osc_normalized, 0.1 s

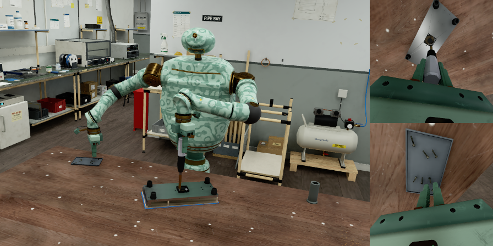R 263 -494 798, 0 0 -100, -75 -66 0, 10. L 487 67 1003, 0 1 -100, 63 78 0, 29. Base. Camera 1757 454 1515, -92 -27 -29, -30 95 5

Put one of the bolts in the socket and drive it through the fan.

[0.000, 0.000, 0.000, 0.000, 0.000, 0.000, 0.81, -0.005, -0.003, 0.002, 0.000, 0.000, 0.000, 0.65, 0.000, 0.000, 0.000]
